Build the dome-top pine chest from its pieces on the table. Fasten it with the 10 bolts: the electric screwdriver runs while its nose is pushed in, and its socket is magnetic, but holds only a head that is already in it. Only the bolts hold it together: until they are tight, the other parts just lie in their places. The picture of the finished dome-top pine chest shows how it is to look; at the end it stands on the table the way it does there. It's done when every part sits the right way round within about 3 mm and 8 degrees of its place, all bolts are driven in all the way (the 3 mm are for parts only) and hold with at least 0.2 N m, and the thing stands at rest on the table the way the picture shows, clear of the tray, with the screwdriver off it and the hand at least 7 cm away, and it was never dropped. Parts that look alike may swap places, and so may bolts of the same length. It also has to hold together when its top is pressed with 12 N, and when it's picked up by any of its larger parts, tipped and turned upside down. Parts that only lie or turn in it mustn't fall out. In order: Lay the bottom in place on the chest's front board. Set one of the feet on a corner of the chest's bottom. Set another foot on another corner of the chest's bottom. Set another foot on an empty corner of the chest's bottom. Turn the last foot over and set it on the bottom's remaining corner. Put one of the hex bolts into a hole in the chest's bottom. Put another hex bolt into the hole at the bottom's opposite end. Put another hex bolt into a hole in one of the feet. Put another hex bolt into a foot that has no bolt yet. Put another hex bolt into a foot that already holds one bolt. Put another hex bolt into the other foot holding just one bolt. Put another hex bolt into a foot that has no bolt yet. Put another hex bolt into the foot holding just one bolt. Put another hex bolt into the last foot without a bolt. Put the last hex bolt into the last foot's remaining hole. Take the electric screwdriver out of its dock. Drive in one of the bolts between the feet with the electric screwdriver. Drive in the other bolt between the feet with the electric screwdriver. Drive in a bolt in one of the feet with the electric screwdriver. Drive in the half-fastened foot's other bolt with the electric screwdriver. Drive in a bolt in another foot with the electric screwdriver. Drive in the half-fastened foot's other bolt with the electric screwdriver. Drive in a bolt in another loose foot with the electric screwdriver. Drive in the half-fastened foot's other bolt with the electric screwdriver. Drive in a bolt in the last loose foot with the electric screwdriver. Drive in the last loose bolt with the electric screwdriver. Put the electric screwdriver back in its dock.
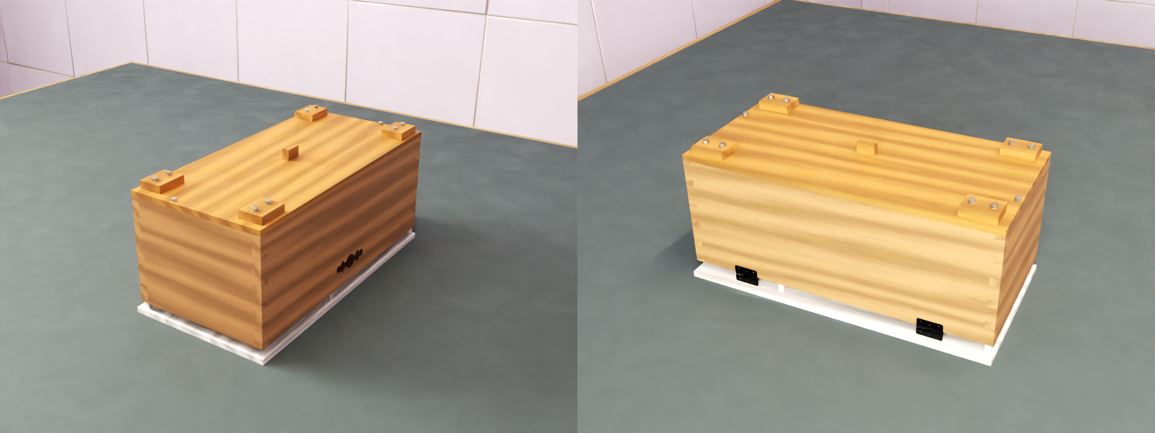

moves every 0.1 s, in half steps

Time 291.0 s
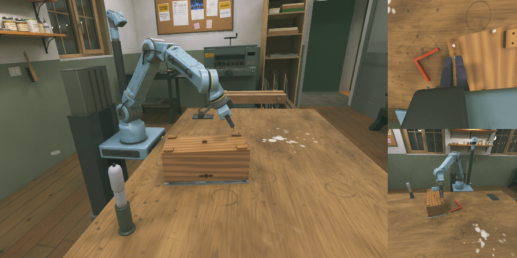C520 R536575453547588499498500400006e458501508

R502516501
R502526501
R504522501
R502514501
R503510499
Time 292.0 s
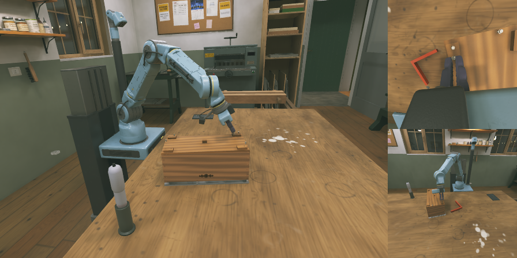C520 R537580453547588499498500400006e459503506

hold
hold
hold
hold
R500502500
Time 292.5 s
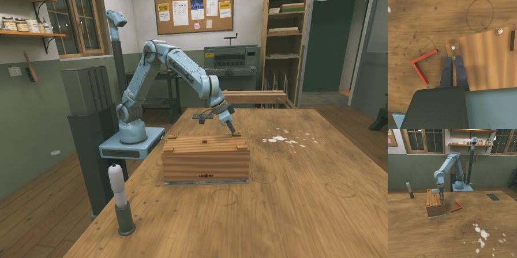C520 R537580453547588499498500400006e459503506

R499500502
R499498502
R497496501
R497500501
R499504502
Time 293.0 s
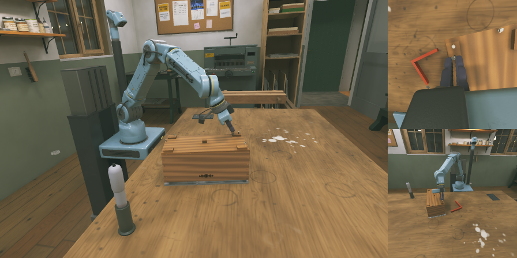C520 R536580454547588499498500400006e459503506

R502506501
hold
R500504500
hold
hold
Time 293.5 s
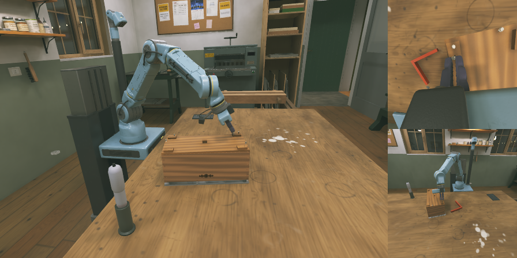C520 R536580454547588499498500400006e459503506

hold
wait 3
R500502500
R500498500
hold
R501498498
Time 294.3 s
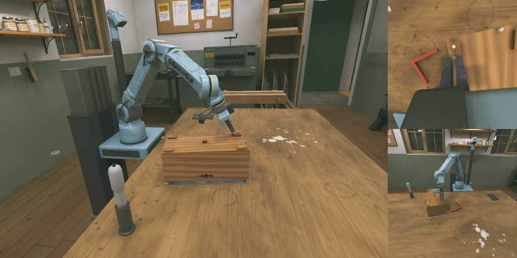C520 R536580454547588499498500400006e459503506

R501502498
R501506498
R501506498
hold
R500500500
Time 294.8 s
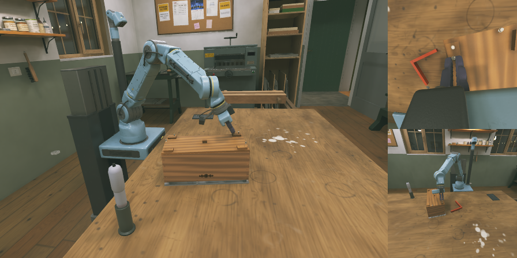C520 R537581453547588499498500400006e459503506

hold
hold
hold
hold
hold
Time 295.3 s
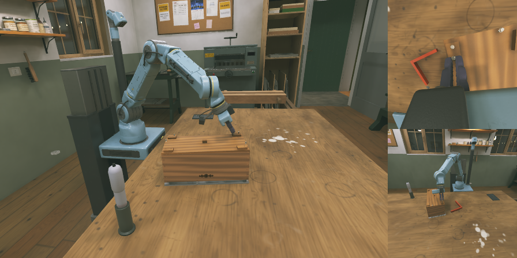C520 R537581453547588499498500400006e459503506

hold
hold
hold
hold
hold
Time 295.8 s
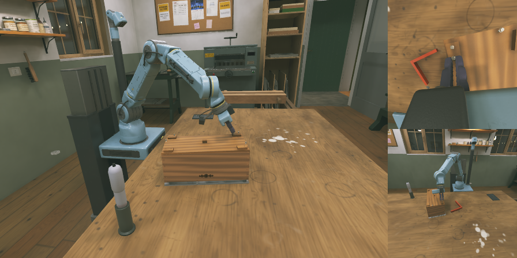C520 R537581453547588499498500400006e459503506

hold
hold
hold
hold
hold
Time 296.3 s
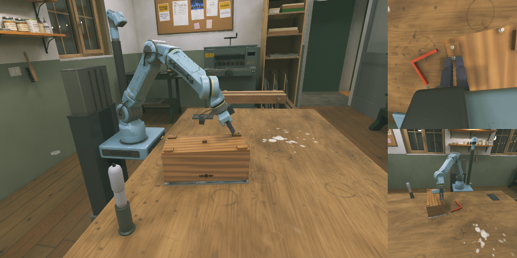C520 R537581453547588499498500400006e459503506

hold
hold
hold
hold
hold
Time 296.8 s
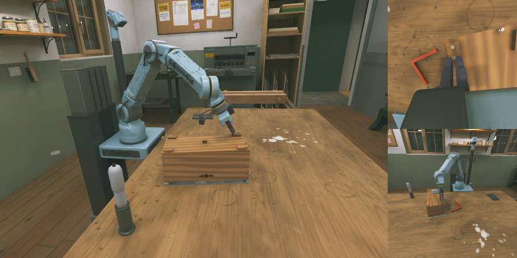C520 R537581453547588499498500400006e459503506

hold
hold
hold
hold
hold
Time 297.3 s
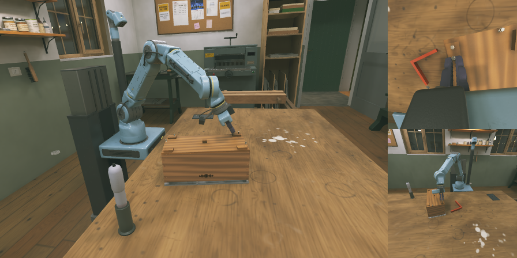C520 R537581453547588499498500400006e459503506

hold
hold
hold
hold
hold
